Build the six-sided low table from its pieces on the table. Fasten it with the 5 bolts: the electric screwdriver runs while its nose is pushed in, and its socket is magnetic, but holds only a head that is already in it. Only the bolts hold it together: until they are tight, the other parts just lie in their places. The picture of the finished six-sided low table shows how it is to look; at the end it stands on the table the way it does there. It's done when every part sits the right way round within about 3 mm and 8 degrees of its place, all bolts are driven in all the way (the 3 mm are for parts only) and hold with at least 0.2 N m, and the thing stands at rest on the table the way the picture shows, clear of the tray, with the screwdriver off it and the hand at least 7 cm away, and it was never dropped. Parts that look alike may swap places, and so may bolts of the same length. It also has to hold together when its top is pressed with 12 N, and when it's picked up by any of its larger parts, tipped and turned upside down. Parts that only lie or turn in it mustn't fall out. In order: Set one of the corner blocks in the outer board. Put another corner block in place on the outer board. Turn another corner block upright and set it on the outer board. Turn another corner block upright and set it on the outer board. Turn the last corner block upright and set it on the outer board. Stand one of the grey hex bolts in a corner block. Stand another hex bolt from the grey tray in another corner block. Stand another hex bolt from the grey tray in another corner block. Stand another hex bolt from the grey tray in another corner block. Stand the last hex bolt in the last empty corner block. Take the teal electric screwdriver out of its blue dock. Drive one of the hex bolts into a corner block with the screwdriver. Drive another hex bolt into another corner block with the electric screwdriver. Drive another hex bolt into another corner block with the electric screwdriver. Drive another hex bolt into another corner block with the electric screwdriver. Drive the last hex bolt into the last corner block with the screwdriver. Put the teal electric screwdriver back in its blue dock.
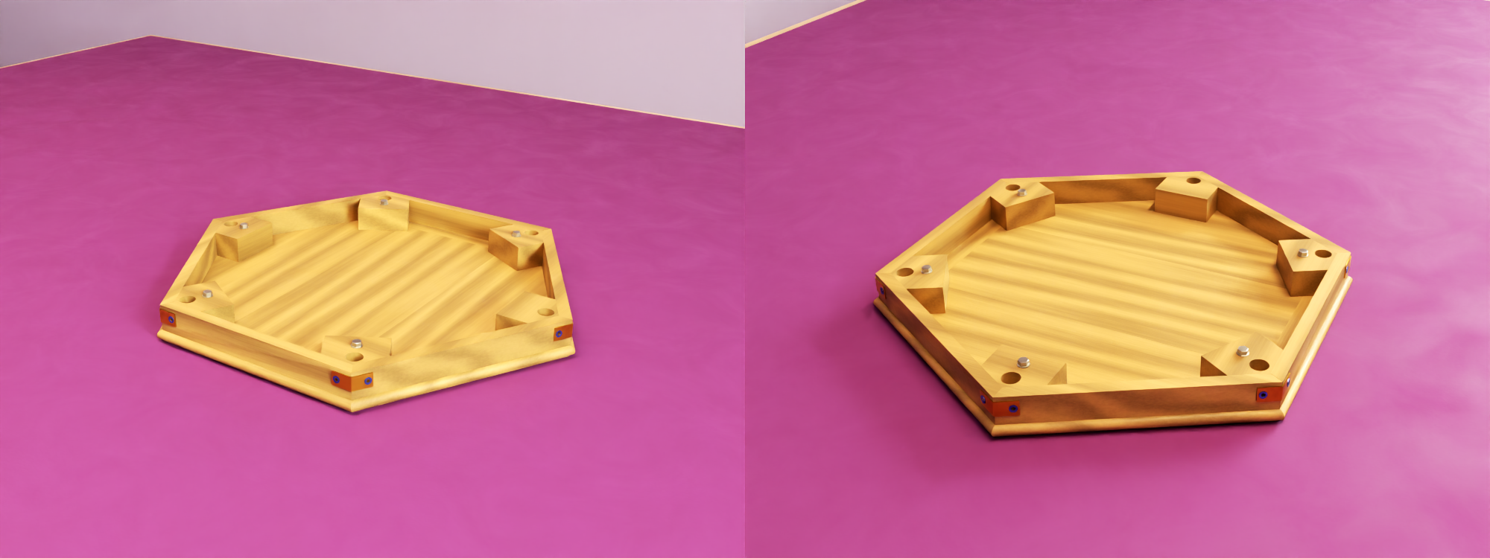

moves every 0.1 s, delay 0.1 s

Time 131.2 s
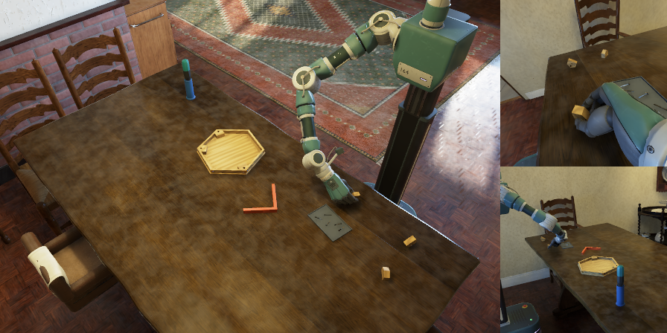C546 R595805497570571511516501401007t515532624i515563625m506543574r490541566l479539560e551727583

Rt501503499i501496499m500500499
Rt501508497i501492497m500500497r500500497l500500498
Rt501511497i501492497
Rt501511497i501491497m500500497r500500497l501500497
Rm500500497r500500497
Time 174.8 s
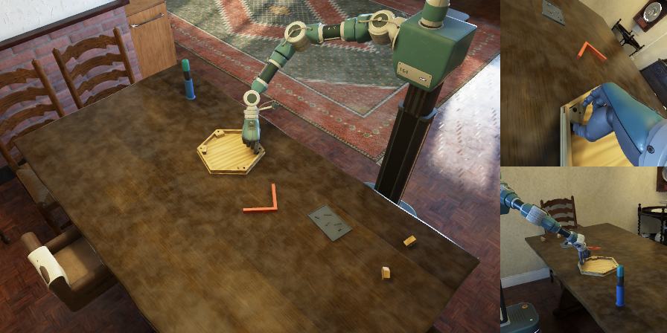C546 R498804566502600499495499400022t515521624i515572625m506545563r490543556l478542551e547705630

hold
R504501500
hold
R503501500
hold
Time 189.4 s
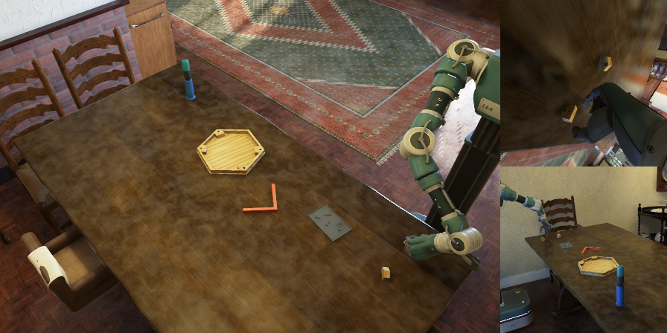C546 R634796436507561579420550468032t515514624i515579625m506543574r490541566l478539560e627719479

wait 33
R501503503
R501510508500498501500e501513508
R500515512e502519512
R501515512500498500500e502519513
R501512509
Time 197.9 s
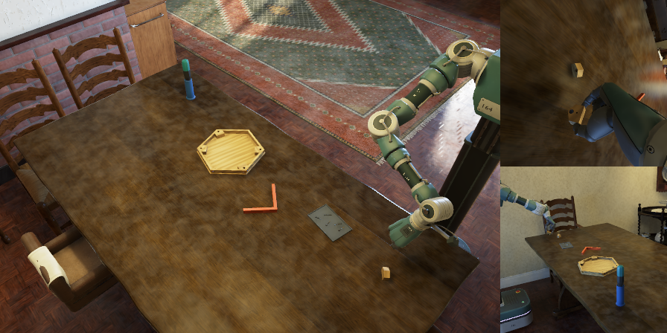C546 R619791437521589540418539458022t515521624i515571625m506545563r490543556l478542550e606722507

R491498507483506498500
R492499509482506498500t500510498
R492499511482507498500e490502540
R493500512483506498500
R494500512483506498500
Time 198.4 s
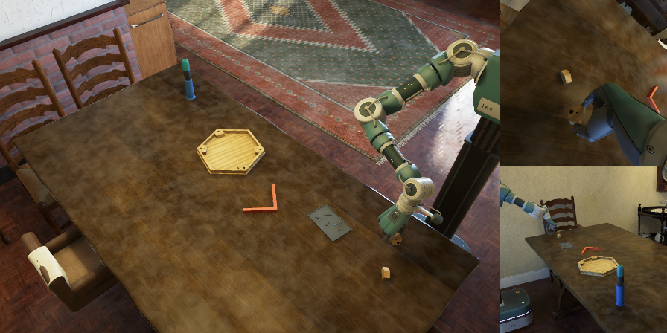C546 R614790440527596508414528457022t515521624i515571625m506545563r490543556l478542550e600724527

R495501513483506499500
R495500514482506499500
R496500515482506499500
R496500516482507499500
R498501520483506499500
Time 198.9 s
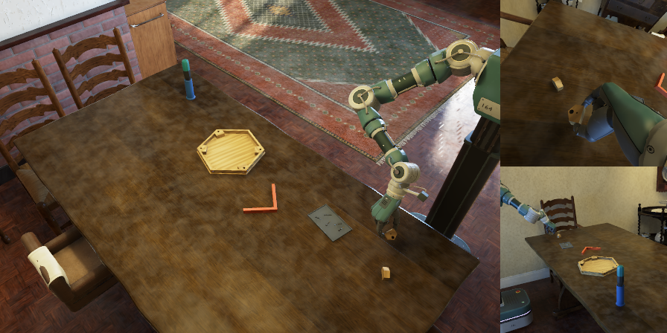C546 R611790447528592474410516460022t515521624i515571625m506545563r490543556l478542550e602726549

R499501525483506499500
R501501530482506500500
R503500533482506500500e515496548
R505500532483506500500
R505500529485505500500
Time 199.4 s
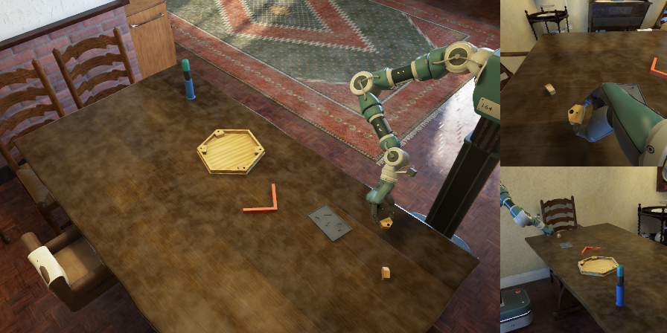C546 R612790461524579444406505467022t515521624i515571625m506545563r490543556l478542550e609725573

R506501524488504500500
R504501518491503500500
R503500509495502500500
hold
hold
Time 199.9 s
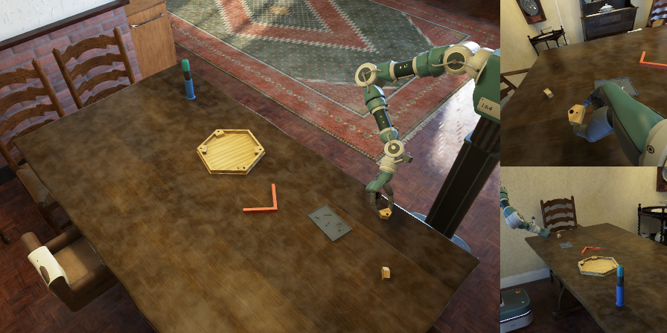C546 R613790468521571432404500471022t515521624i515571625m506545563r490543556l478542550e615725583

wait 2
Rt501509499
B501496500
B503489500
Rt501510498 B506481500
B509474500
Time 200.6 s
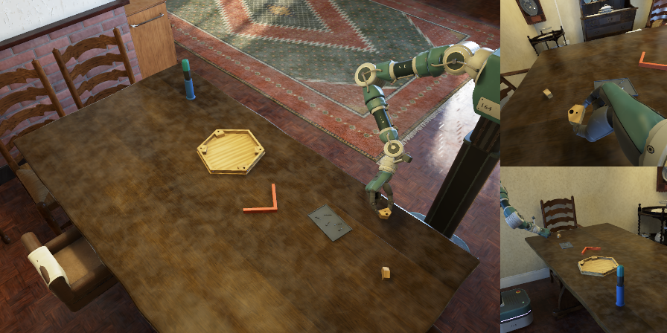C546 R611790469521571432404500471022t515521624i515571625m506545563r490543556l478542550e612725585

B511468500
B512463500
B513458500
B515454500
B516451500
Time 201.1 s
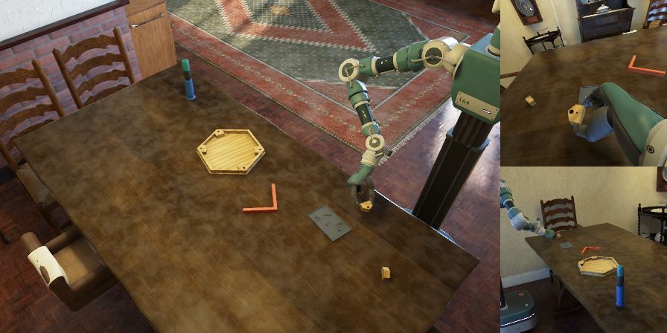C546 R593790480521571432404500471022t515521624i515571625m506545563r490543556l478542550e593725596

B516450500
B516449500
B517449500
B517449500
B516451500
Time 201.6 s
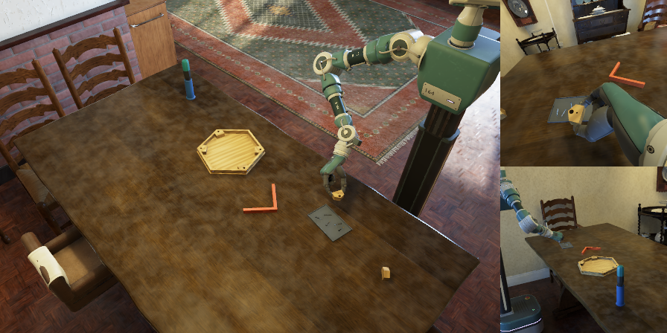C546 R569790494521571432404500471022t515521624i515571625m506545563r490543556l478542550e569725610

B514455500
B513460500
B511464500
B510470500
B508476500
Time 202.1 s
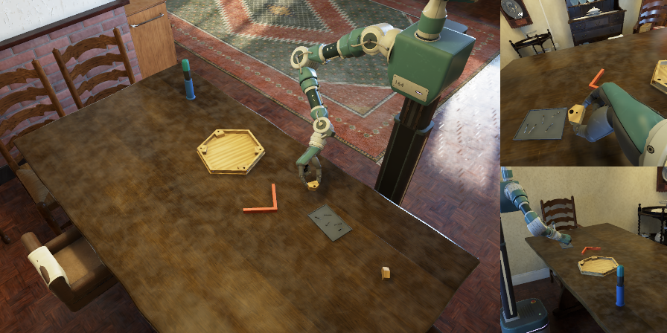C546 R549790505521571433404501471022t515521624i515571625m506545563r490543556l478542550e550725621

B506483500
B503490500
hold
hold
hold
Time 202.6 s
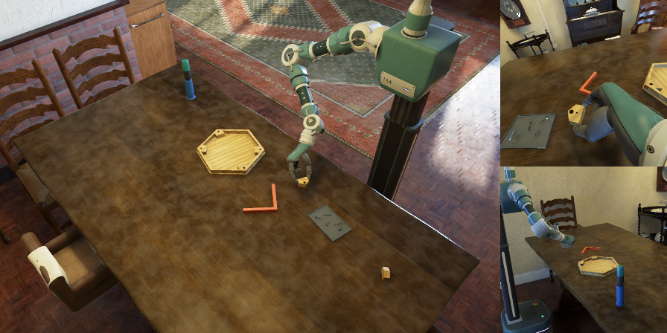C546 R543790509521571432404500471022t515521624i515571625m506545563r490543556l478542550e545725623

hold
hold
hold
hold
hold
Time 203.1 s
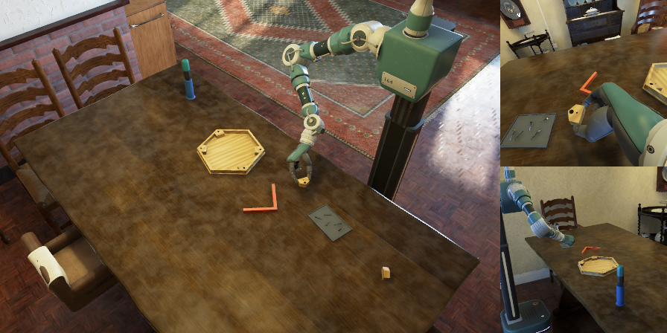C546 R543790509521571432404500471022t515521624i515571625m506545563r490543556l478542550e545725623

hold
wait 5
R502506499
R502516497
R502522496
R502523497
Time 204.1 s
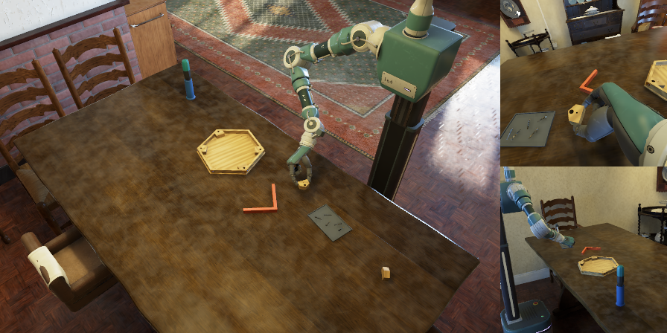C546 R543796508521571432404501471022t515521624i515571625m506545563r490543556l478542550e547729622

R502521499500500501500
R502519499
R501516499
R501513500e503505497
R501508500
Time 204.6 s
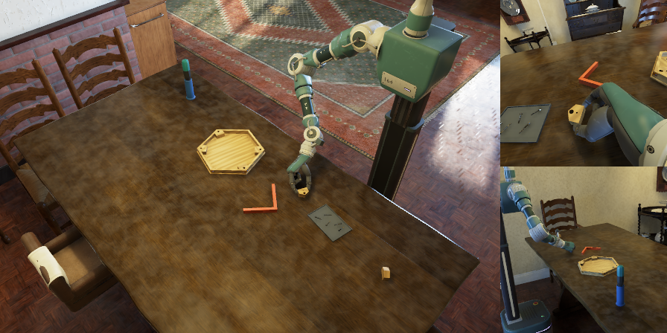C546 R544805507521571432404500470022t515521624i515571625m506545563r490543556l478542550e551734620

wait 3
R501500500
hold
R501500500
R501501500
R502502500
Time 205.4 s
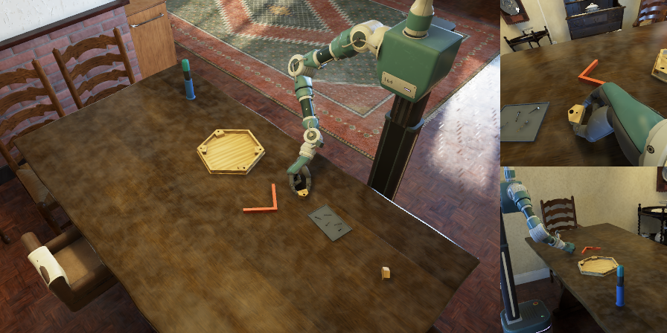C546 R543807507521571433404500471022t515521624i515571625m506545563r490543556l478542550e551735619

R502503500
R502503499
R501502499
R501499500
hold
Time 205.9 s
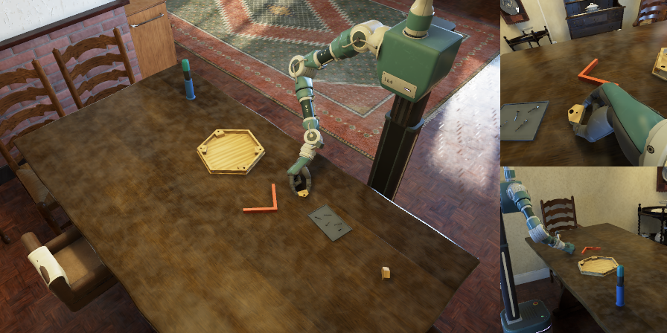C546 R544808507521571432404500471022t515521624i515571625m506545563r490543556l478542550e552736619

hold
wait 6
Rt501508499i501492499
Rt500503500i500497500
Rt500499500i500501500
Rt500499500
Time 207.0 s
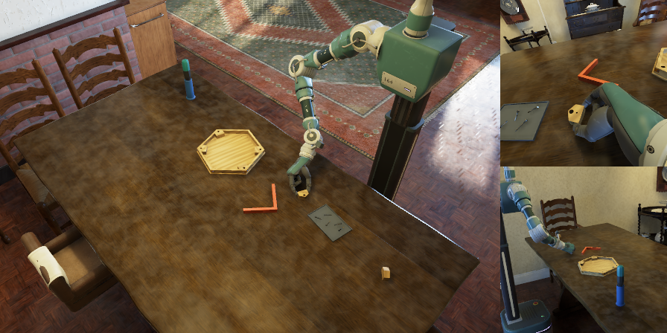C546 R544808507521571432404500471024t515520624i515572625m506545563r490543556l478542550e552736619

Rt500498500i500502500
Rt500498500i500502500
Rt500496500i500505500m500500501r500500501
Ri500505500m500499505r500499502l500499503
Rm500500506r500498506l501497504
Rm500500506r500499504l501498506
Rm500500506r500497504l500499503
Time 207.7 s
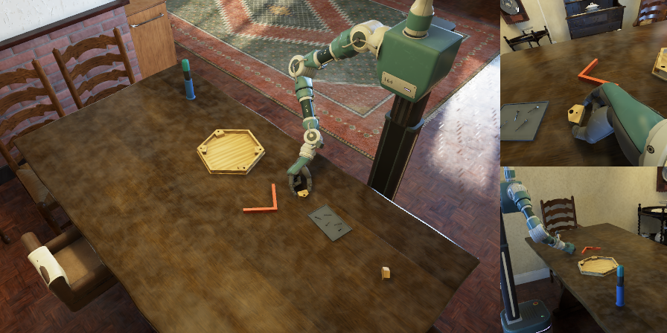C546 R544808507521571433404500471031t515515624i515578625m506544568r490541560l479539554e552736619

Rm500499505r500498504l500500502
Rl500500502
Rm500500502
Rr500501501
Rr500501501l500500502
Rr500501501
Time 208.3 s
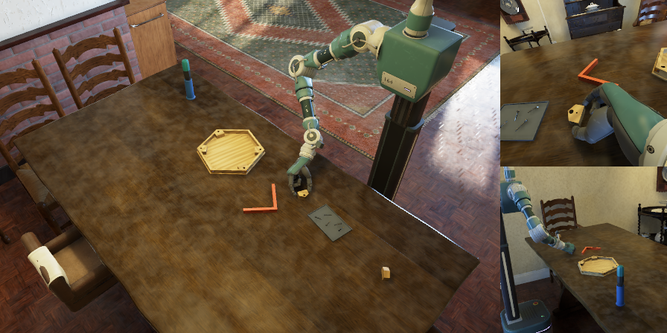C546 R544808507521571433404500471031t515515624i515578625m506544574r490540565l478539559e552736619

hold
Rr500500501
Rt500499500i500501500
R502498499502500501500
R502497498506500502500
R501496498510500504500t500499500i500502500
R502495498513500505500
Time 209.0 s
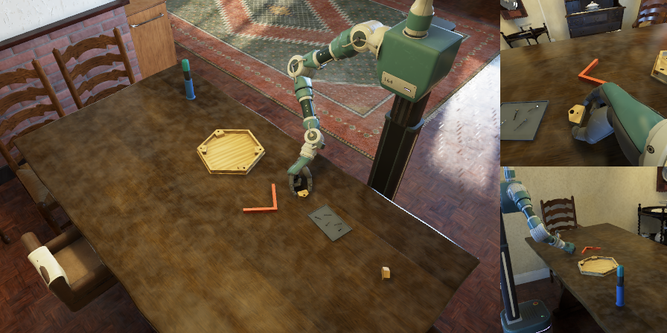C546 R544807507518576438404499471032t515514624i515579625m506544574r490540566l478539559e549735617

R502496498516500505500i500501500
R503497497517500505500
R503498496518500505500
R503498496518500505500
R502498497518500506500e492504475
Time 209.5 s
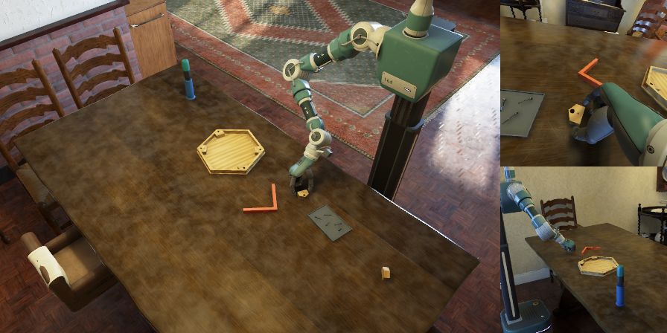C546 R544806506511593464404500471033t515514624i515580625m506544574r490540566l478539559e544735607

R502498497518500506500
R502498497517500505500
R503499497516500505500
R502501497514500505500
R502502498511500504500
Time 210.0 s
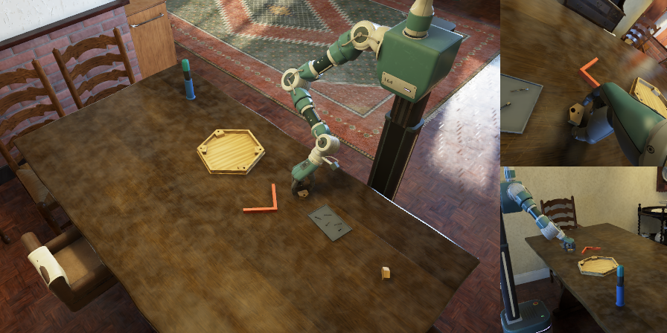C546 R544806506502600491404500471033t515514624i515580625m506544574r490540566l478539559e543738597

R501501499507500502500
hold
hold
Rt500501500i500499500
Rt500505500i500495500
hold
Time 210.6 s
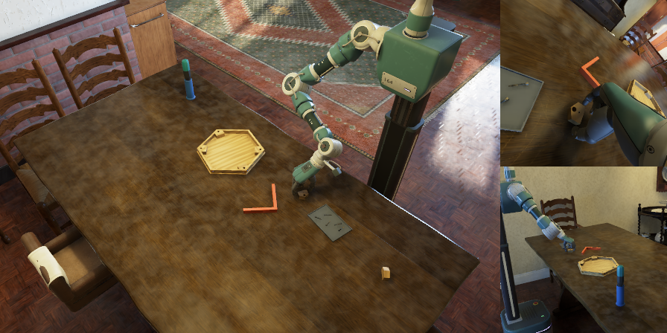C546 R544807506500600499404500471033t515514624i515580625m506544574r490540566l478539559e543740591

Rt500505500i500495500
Rt500504500i500495500
Rt500504500i500495500
Rt500504500i500494500
Rt500501500i500498500
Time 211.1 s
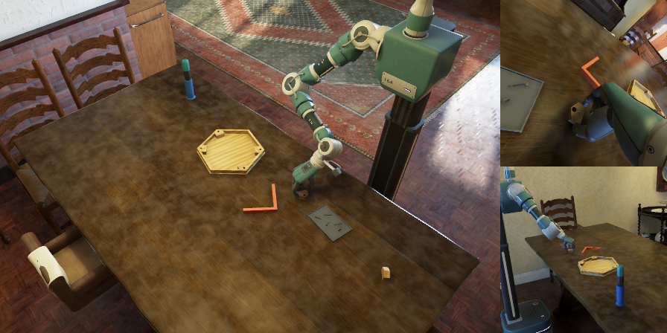C546 R544807506500600499404500471023t515520625i515573626m506544574r490540566l478539559e543740591

Rt500505499i501494499m500500499r500500499l501500499
Rt501509498i502490498m500500497r500500497l501500497
Rt501510498
Rt501511498i501489498m500500497r500500497
Rm500500497r500500497l501500497
Rm500500497
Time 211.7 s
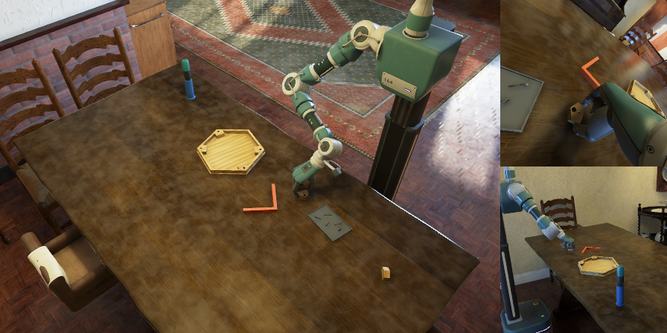C546 R544807506500600499404500471022t515521624i515572626m507544571r490540563l479539557e543740591

Rm500500497r500500497
Rm500500497r500500497l500500498
Rm500500497
Rm500500497r500501498l500501498
Rm500500497r500501498
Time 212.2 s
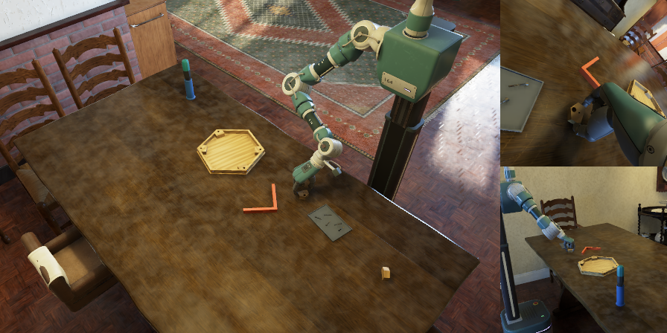C546 R544807506500600499404500471022t515521624i515571625m507544566r490540559l479539553e543740591

Rm500501498l500501499
Rm500501498r500501499l500501499
hold
Rr499501499l500501499
Rr499501499
hold
R501496499r500502499
R501486499
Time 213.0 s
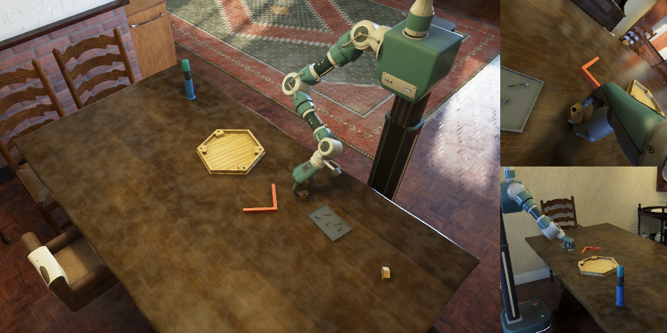C546 R544806506500600499404500471022t515521624i515571625m507545563r490542556l478541551e543740591

R499475501e491491502
R492469504500501500500
R484471508500503500500
R477476510500507500500
R471482513500510500500
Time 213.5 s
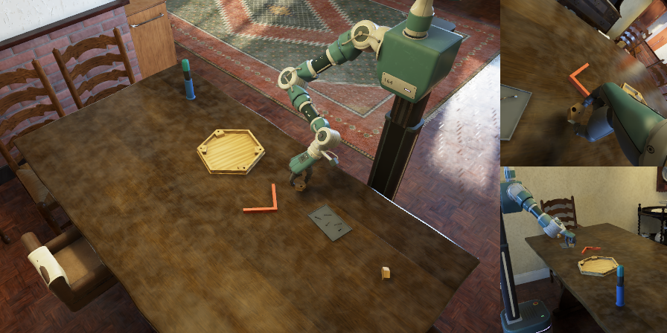C546 R538793509500600499403500476022t515521624i515571625m507545562r490543556l478541551e538734595

R464485517501511500500e491483513
R460488519501511501500
R457490519500512501500
R457493520500513500500
R456495520500514500500e494486511
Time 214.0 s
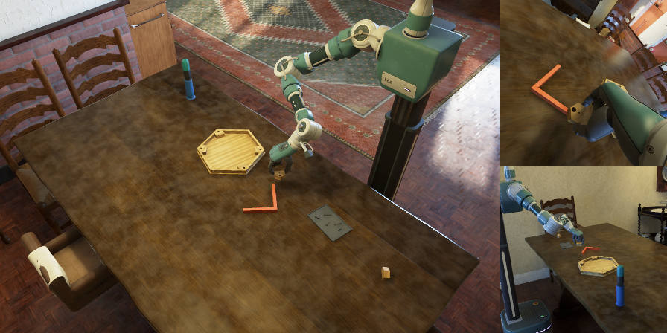C546 R516787519500600499400500497022t515521624i515571625m507545562r490543556l478541551e535726602

R455498520500514501500
R455499520500514501500
R455499520500513501500
R456500520500513500500
R456501520500513500500e495493499
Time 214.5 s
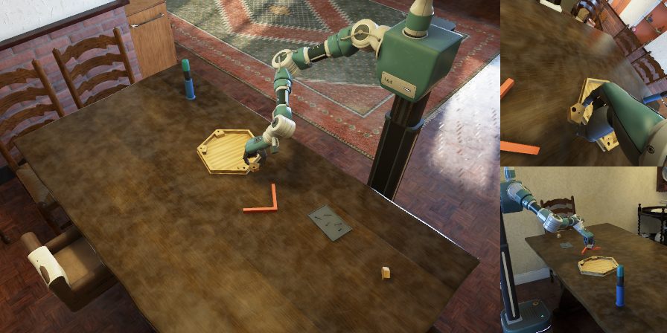C546 R492787530500600499402500522022t515521624i515571625m507545562r490543556l478541551e533722605

R456504521500514501500
R456507520500513501500
R458511520500512501500
R460514519500511501500
R463515517500510501500
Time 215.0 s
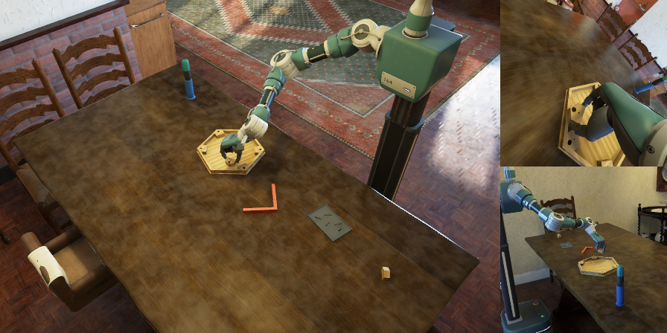C546 R468792541499600499410500544022t515521624i515571625m507545562r490543556l478541551e531721601

R467515515500509501500
R474513512500508501500e497502481
R482510509500506501500
R492504505
hold
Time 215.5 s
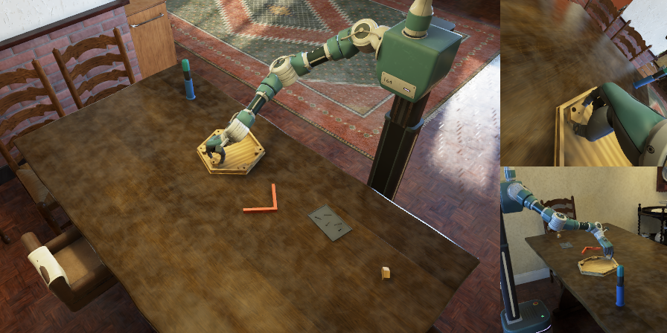C546 R456798546499600499416500554022t515521624i515571625m507545562r490543556l478541551e530723593

R501498500
hold
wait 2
R502499500
hold
hold
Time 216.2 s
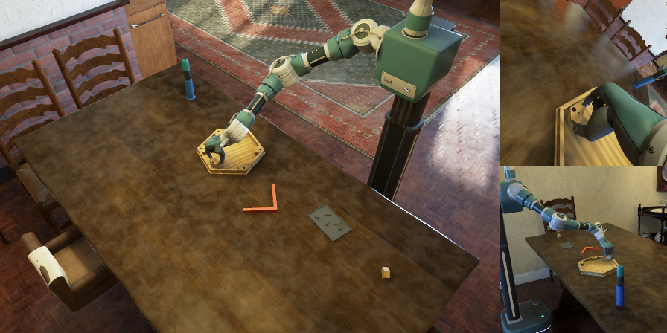C546 R456798546499600499416499554022t515521624i515571625m507545562r490543556l478541551e530723593

R501500500
R501505499
R502509497500499501500
R502510497
R501508498500500501500
R501506499
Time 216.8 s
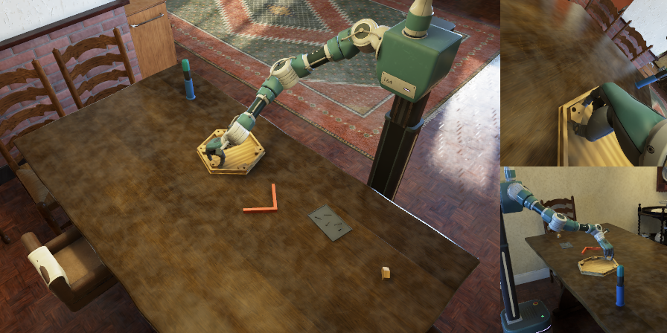C546 R456802546498600500416499553022t515521624i515571625m507545562r490543556l478541551e531725591

R501504499
R501503499
R500502498
hold
R500500499
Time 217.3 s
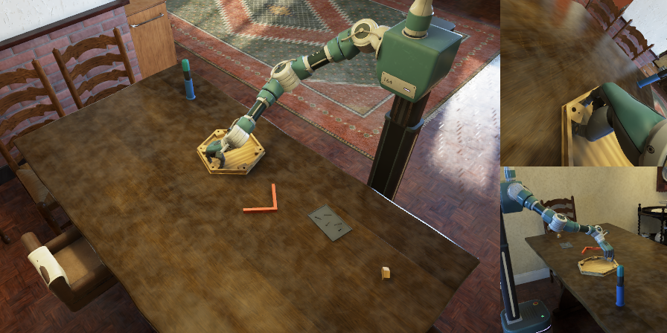C546 R455804545498600500416498554022t515521624i515571625m507545562r490543556l478541551e531726589

R501501499
R501501498
R501501499
R501502499
Rt502510498
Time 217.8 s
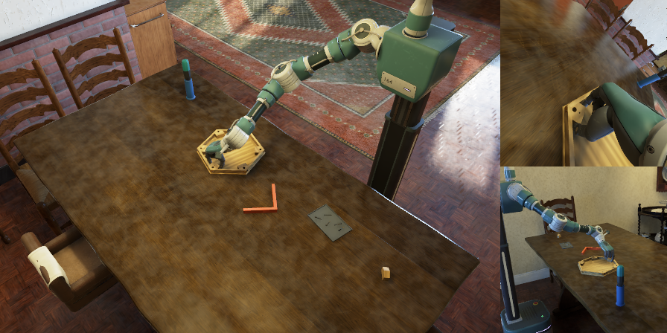C546 R455805545498600500416498554022t515521624i515571625m507545562r490543556l478541551e531726588

R501501499
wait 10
R502500500
Rt501508499i501492498
R502500501t500503500i500497500
Rt500499500i500501500
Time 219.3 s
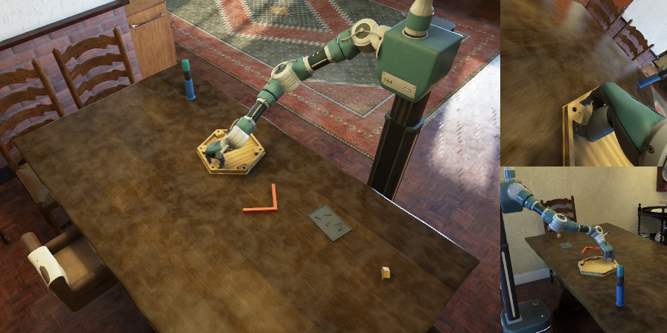C546 R455805545498600500416498554022t515521624i515572625m507545562r490543556l478541551e531726588

R502500500t500499500i500501500
Rt500498500i500502500
Rt500498500i500502500
Rt500497500i500503500
Rt500498500i500503500m500499504r500498503l500499503
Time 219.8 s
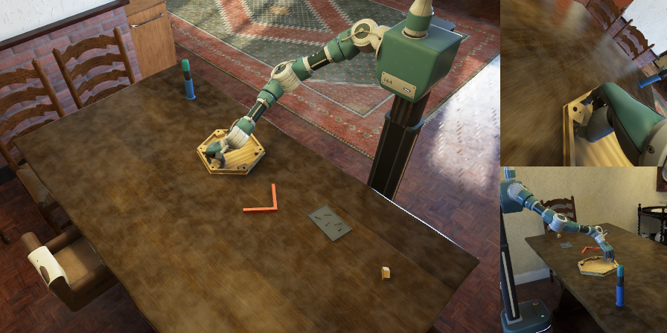C546 R455805545498600500416498554027t515518624i514575626m507545562r490543555l479541551e531726588

Rm500498507r500500504l500498505
Rm500499509r500499505
R502498501t501498500i501501500r500499505l500499505
R503489503t501497500i501502500m500501505r500499505l500499504
R505479506t500498500r500499505
